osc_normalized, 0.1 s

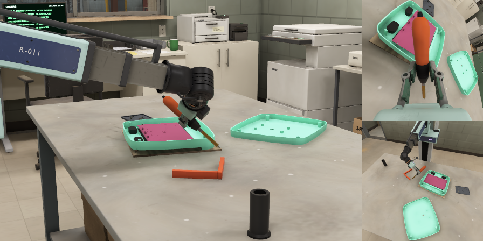R 685 123 120, 21 79 -58, 82 17 54, 30. Base. Camera 56 -1239 473, 40 89 -23, 91 -41 -1

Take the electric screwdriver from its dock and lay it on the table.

[0.015, 0.059, 0.055, 0.138, 0.091, -0.058, 1.00, 0.000, 0.000, 0.000]
